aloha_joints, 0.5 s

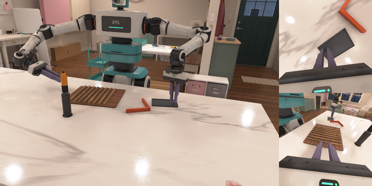R joints 70 54 -95 63 -27 83 -114, 450 -230 97, -22 87 -44, 97 24 0, 25. L joints 50 83 -68 108 -100 77 12, 356 440 33, -4 1 -100, -24 -97 0, 13. Torso joints 340. Base. Camera 1454 561 495, -89 -26 -37, -30 95 4
[0.880, 1.449, -1.195, 1.893, -1.737, 1.343, 0.211, 0.10, 1.216, 0.950, -1.652, 1.106, -0.468, 1.449, -1.984, 0.19, 0.340, 0.000, 0.000, 0.000]

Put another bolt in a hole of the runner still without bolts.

[0.867, 1.440, -1.203, 1.883, -1.749, 1.324, 0.219, 0.10, 1.215, 0.950, -1.652, 1.106, -0.468, 1.449, -1.984, 0.19, 0.340, 0.000, 0.000, 0.000]
